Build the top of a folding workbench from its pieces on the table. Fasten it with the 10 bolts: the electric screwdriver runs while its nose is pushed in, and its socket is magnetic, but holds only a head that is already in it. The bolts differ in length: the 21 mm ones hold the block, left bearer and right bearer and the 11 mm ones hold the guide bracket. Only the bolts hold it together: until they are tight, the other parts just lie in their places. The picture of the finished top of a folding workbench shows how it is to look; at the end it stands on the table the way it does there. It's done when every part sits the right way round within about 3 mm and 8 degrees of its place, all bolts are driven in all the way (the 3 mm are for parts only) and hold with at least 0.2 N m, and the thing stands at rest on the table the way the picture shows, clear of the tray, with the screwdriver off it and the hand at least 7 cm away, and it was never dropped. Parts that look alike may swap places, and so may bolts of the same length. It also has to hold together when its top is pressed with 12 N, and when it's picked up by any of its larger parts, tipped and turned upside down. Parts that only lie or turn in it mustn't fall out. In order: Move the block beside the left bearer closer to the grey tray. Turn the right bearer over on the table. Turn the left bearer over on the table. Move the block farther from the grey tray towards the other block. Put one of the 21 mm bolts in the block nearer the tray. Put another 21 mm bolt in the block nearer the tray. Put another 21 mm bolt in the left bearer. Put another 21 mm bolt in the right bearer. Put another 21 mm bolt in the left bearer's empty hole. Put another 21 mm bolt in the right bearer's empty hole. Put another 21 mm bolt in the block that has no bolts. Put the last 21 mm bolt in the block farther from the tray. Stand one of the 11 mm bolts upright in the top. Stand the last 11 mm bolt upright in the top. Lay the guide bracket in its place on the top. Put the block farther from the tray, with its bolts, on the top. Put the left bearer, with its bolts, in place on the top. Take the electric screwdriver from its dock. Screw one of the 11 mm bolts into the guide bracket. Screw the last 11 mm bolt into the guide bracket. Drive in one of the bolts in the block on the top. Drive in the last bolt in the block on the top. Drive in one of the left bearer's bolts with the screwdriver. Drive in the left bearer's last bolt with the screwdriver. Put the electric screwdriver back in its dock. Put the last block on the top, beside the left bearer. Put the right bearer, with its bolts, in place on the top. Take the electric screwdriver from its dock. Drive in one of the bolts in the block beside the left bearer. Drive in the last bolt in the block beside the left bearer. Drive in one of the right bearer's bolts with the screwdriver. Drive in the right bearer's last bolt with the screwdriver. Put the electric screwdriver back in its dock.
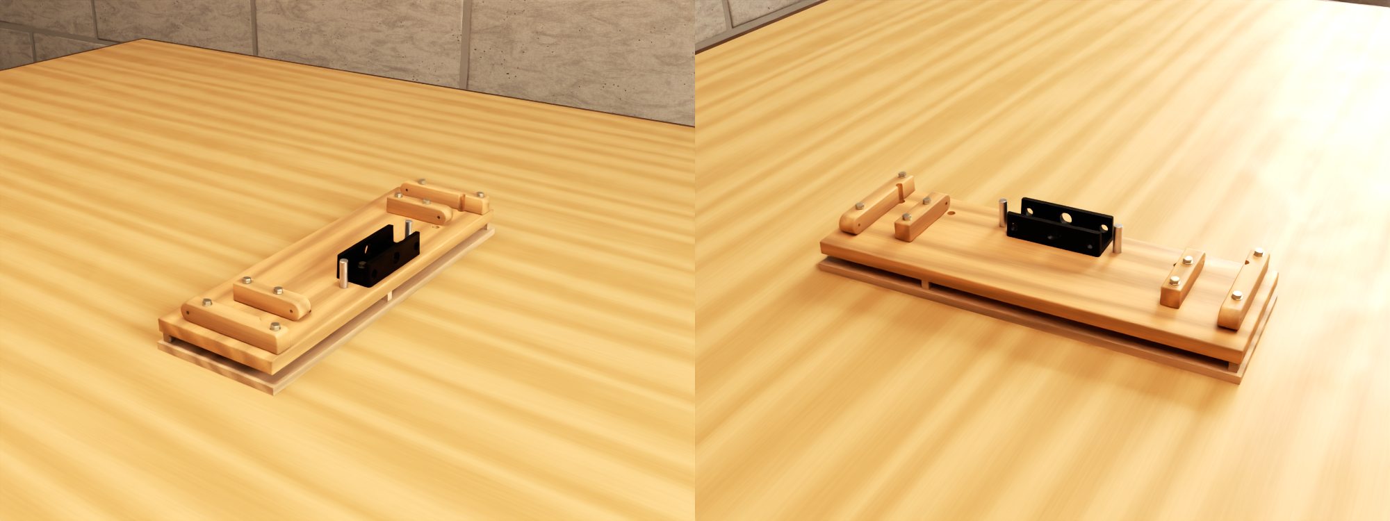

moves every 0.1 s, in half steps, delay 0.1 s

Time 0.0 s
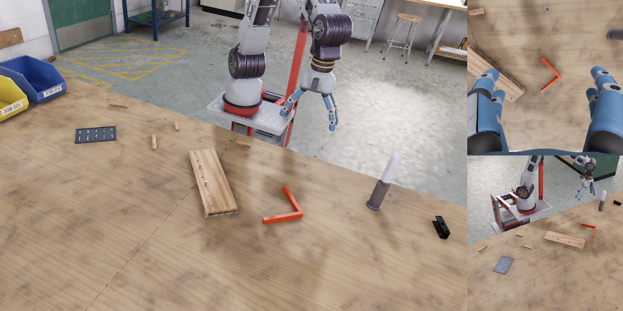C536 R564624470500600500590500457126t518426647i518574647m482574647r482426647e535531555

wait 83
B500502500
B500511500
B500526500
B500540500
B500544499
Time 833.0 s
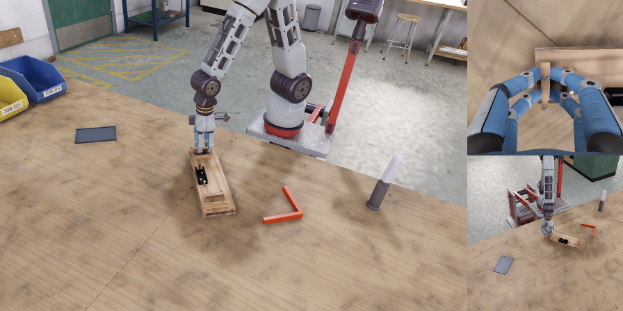C536 R486684505501600500525500403006t519490646i518512646m482511646r482489646e531545538

R500508500
hold
hold
hold
hold
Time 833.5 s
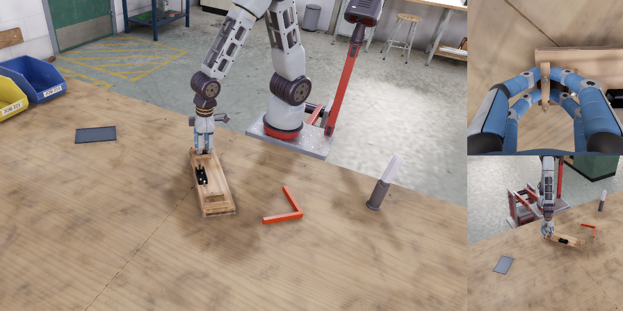C536 R486685505501600500525500403006t519490646i518512646m482511646r482489646e532546539

hold
Ri500494498
hold
hold
hold
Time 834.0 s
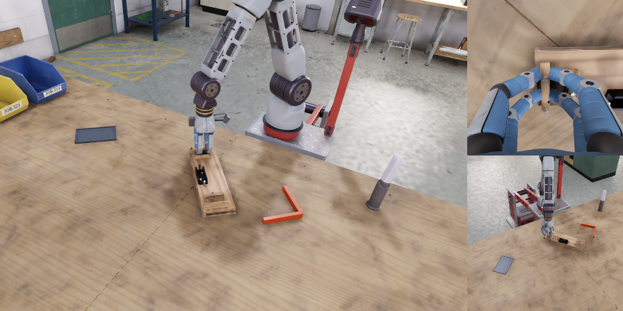C536 R486685505501600500525500403003t519491646i518510645m482509645r482491645e532546538

hold
hold
hold
hold
Rt500502499i500497499m500497499r500503499
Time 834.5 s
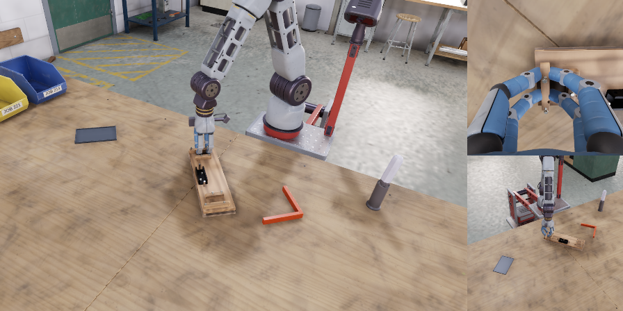C536 R486685505501600500525500403003t519491646i518510645m482509645r482491645e532546538

Rt500499500i500501500m500501500r500499500
hold
Rt500499500i500501500m500501500r500499500
Rt500499500i500501500m500501500r500499500
Rt500498500i500502500m500502500r500498500
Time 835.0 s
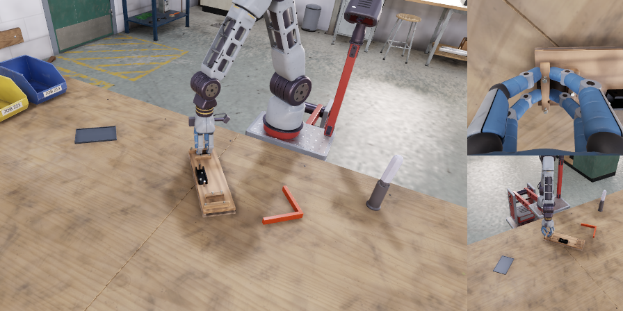C536 R486685505501600500525500403006t519490646i518511646m482511645r482489645e532546538

Rt500495500i500504500m500504500r500496500
Rt500496500i500503500m500503500r500497500
Rt500497500
Rt500498501i500502501m500502501r500498501
Rt500498501i500502501m500502501r500497501
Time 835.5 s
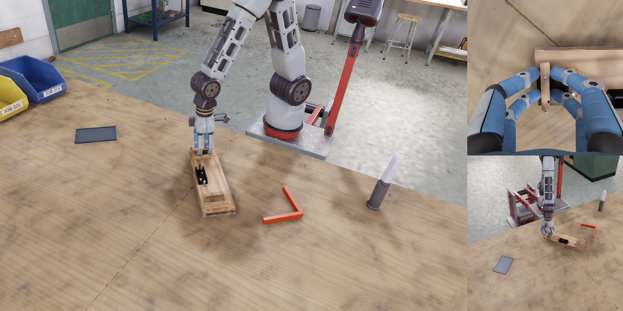C536 R486685505501600500525500403014t519485646i518514646m482514645r482486645e532546538

Rm500503501
hold
Ri500502500
Rm500502501
Ri500502500
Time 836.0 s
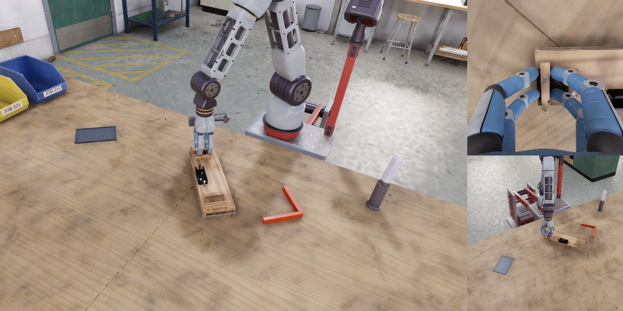C536 R486685505501600500525500403016t519484647i518516646m482516646r482483646e532546539

Ri500501500m500502501
R501498502m500503501
R501492502
R500480500
R499468498t500499500m500500499
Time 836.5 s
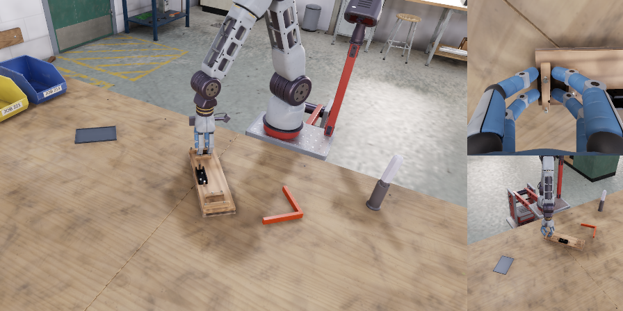C536 R486684506501600500525500403018t519483647i518517646m482518647r482483646e533546540

R500466500m500499500
R500470500
R500482500
hold
hold
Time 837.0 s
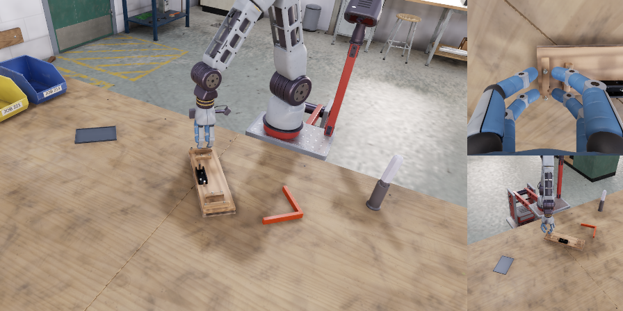C536 R486677506501600500525500403019t519483647i518517646m482517647r482483646e537544542

hold
hold
hold
hold
hold
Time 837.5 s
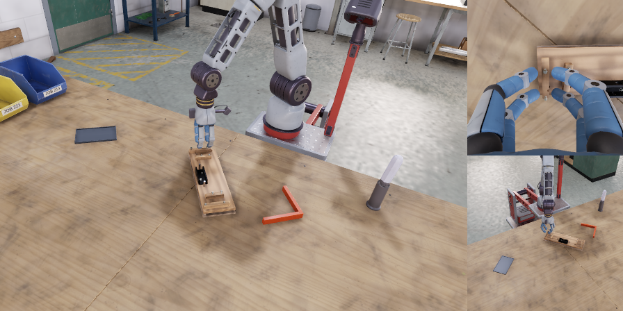C536 R486677506501600500525500403019t519483647i518517646m482517647r482483646e537544542

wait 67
R500494500
R500480500e501480502
R500462503e498460501
R500450503e497448502
R500448500e497446502
